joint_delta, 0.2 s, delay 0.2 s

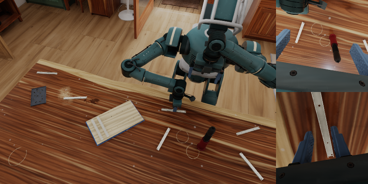R joints 83 38 -97 128 -102 85 -10, 317 -105 35, 1 0 -100, 98 20 1, 32. L joints 117 8 -68 84 -64 115 -92, 353 -15 382, 0 0 -100, 0 100 0, 110. Torso joints 293. Base. Camera 1022 -104 1072, -57 -20 -80, -32 95 -1

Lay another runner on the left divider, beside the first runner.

R483505485485475490495500
